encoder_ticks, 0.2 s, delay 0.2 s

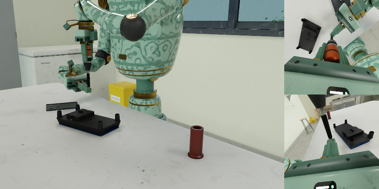R joints 6 8 -18 87 110 -86 114, 355 10 101, 0 97 -22, 100 0 0, 3. L joints 68 15 -73 113 121 -138 82, 354 21 244, 0 0 -100, -87 -50 0, 36. Torso joints 389. Base. Camera 968 1070 395, -64 -72 -25, -75 66 0
2112,2135,1844,3041,3304,1074,3350,3,2816,2224,1217,3335,3420,481,2984,36,389,0,0,2048

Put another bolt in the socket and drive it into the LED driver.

2110,2139,1842,3057,3305,1076,3363,0,2818,2224,1217,3335,3422,481,2985,27,389,0,0,2048
